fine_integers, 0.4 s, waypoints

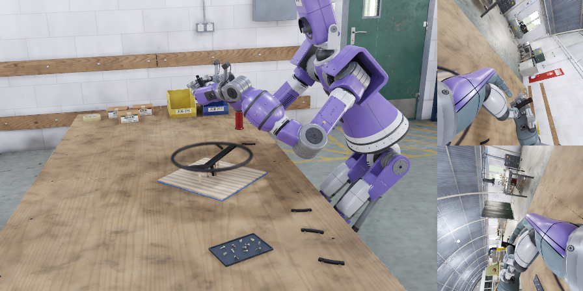R 605 13 360, 13 93 34, 93 0 -37, 0, tips 18 34 106, 19 56 108, 7 44 66, -10 41 59. L 597 44 339, 1 -100 0, -92 -1 39, 17, tips 15 -24 124, 15 -69 126, 6 -44 74, -10 -40 66. Base. Camera 745 1621 646, -12 -94 -32, -99 14 -4
60491,1251,35977,-11359,-6363,-11301,35,1780,3434,10647,1909,5560,10781,655,4378,6621,-1009,4135,5892,59740,4391,33915,13775,-9067,9185,1732,1510,-2401,12416,1525,-6892,12563,630,-4372,7438,-964,-4043,6613,0,0,0

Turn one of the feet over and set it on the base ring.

60492,1235,35977,-11358,-6358,-11304,0,1778,3826,10428,1953,5279,10622,647,4380,6682,-1007,4138,5884,59763,1917,33861,14015,-8555,8987,1720,1506,-2410,12416,1501,-6925,12565,625,-4379,7393,-962,-4043,6623,1,0,0
